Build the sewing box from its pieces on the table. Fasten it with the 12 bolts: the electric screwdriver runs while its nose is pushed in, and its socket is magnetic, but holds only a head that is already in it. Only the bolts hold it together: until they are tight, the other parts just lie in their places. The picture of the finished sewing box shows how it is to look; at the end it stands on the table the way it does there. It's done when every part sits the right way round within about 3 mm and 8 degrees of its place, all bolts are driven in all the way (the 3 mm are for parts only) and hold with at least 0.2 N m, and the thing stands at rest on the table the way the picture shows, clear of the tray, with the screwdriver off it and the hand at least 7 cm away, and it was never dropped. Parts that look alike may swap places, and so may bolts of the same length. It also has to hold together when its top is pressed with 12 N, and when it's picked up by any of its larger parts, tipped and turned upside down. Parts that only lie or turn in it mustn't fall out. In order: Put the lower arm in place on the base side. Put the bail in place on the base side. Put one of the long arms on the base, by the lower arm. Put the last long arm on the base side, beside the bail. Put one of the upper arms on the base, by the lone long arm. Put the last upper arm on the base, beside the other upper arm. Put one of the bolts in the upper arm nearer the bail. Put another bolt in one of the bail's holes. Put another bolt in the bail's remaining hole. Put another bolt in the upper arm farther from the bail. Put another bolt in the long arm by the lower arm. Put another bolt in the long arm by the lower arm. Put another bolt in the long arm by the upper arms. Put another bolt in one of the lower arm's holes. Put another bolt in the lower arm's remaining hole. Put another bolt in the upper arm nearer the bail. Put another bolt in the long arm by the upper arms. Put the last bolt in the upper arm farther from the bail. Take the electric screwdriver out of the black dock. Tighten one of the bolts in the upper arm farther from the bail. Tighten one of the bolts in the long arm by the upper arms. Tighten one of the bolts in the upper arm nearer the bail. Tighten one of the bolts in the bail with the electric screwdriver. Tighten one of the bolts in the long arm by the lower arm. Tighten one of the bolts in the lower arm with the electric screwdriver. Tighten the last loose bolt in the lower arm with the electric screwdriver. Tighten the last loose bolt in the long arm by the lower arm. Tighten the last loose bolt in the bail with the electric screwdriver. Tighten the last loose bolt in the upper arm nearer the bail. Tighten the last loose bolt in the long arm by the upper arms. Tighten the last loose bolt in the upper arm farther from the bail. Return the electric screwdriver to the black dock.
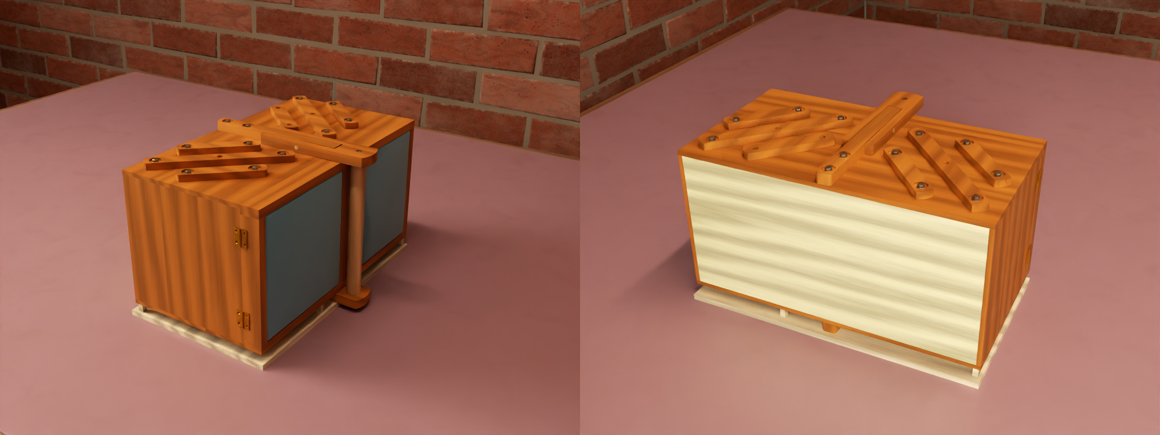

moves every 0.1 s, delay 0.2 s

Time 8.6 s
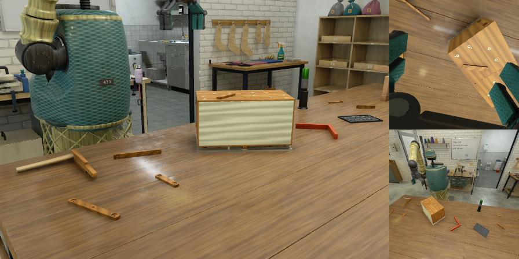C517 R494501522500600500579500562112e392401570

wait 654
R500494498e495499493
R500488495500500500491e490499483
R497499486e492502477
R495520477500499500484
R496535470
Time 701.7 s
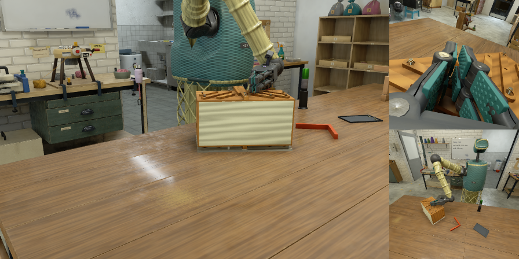C517 R552544529457514411411508545006e512435580

hold
hold
hold
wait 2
R501500500500500500507
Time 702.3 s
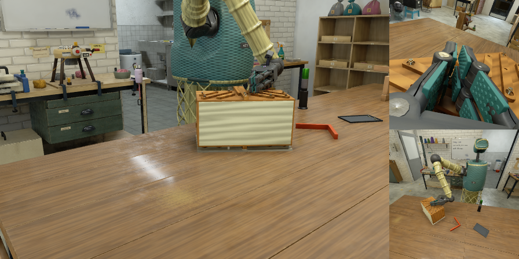C517 R552544529457514411411508545006e512435580

hold
hold
R500500500
R500498500
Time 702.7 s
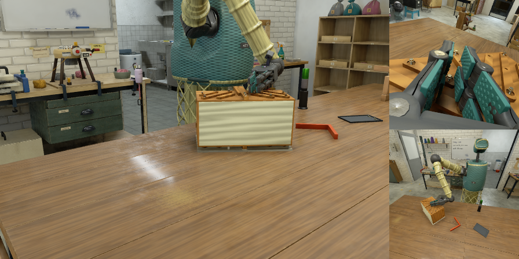C517 R553545529457515411411508545013e512435580

R501488501501499500500
R504478502501496500500
R513481509503488499500
R522491516505481498505
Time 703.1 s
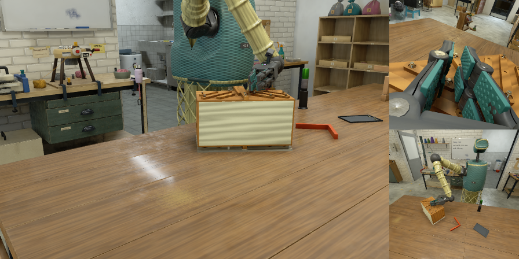C517 R553542529458515411410508544013e511434581

R527497519507476498500e484480511
R530497519508473498500
R532497519509473499500
R533498519509472500500e476484512
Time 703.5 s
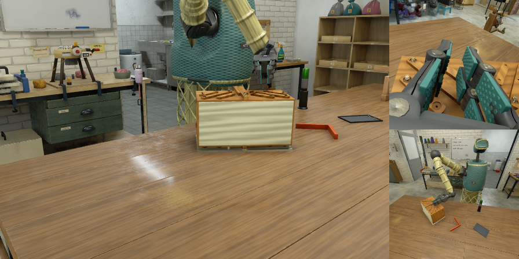C517 R562538535485523404402508517018e505425585

R534499518508472501500
R535500517508471502500
R534501516508471503504
R534502518508471504503e478493508
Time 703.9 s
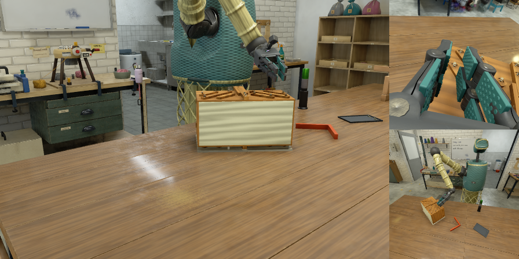C517 R577537543523535409403507478018e496419590

R536502518508472505500
R538503519507472506500
R538504519506472506500e492500501
R537505520506471507500
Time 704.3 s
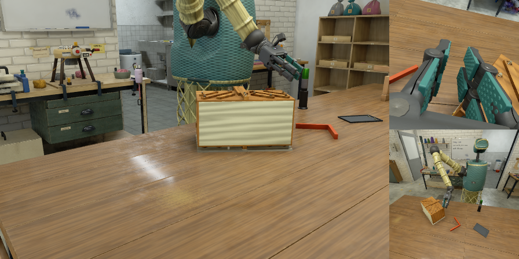C517 R592538550553546429418506442021e488416593

R538506520505471508500
R539507521504472508500
R537508520503473508500
R534508519502475508500
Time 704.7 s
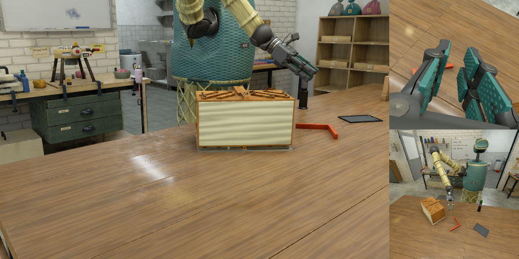C517 R608540558571557459448504415021e488416592

R528507516501479507500
R523507513500483505500
R517505509500488504500
R512505508500491503500
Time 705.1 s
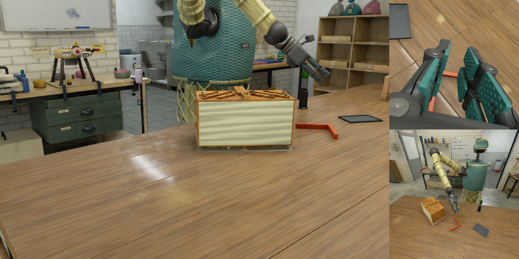C517 R621543566573566484478501402021e493420589

R516503510500488504500
R522506514499484505500
R531510519498480507500
R536514524497476509500e537516491
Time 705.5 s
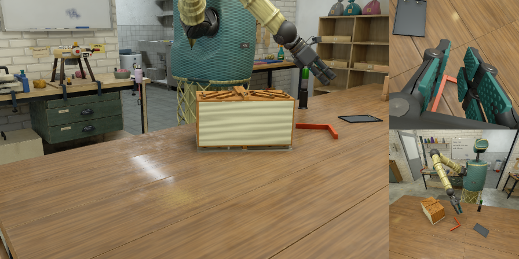C517 R628545570571570497495500400021e498423586

R538513526496474509500
R536512524495474509500
R535511525493474508500
R535513526492474508500
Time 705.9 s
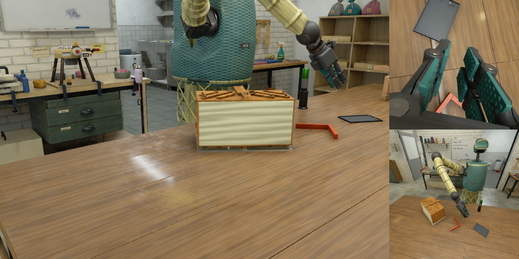C517 R643551580559579517531497405021e513430583

R535516526492474508500e553513505
R536517525491474507500
R536519525490475506500
R535521524489475505500e555514515
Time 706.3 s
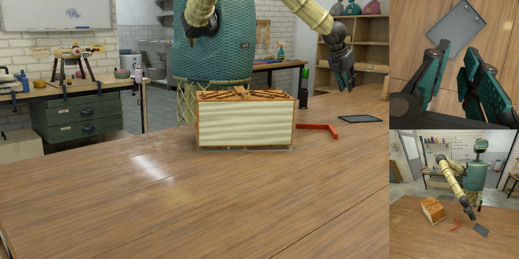C517 R658557591540588527566493425021e535434584

R535522525488475504500
R533523524488475504500e552514521
R532523524487475503500
R530523524487475501500
